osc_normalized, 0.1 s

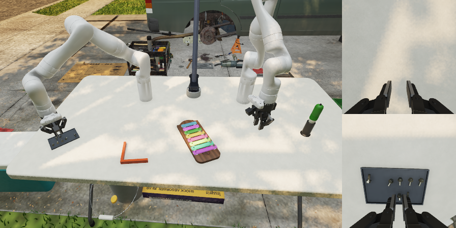R 477 -728 56, -9 -9 -99, 69 -72 0, 13. L 420 320 111, 0 0 -100, -91 -41 0, 30. Camera 1209 -29 790, -78 -9 -62, -9 100 -3

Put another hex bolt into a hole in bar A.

[0.000, 0.000, -0.013, 0.000, 0.000, 0.014, 0.70, 0.000, 0.000, 0.000, 0.000, 0.000, 0.000, 0.30]
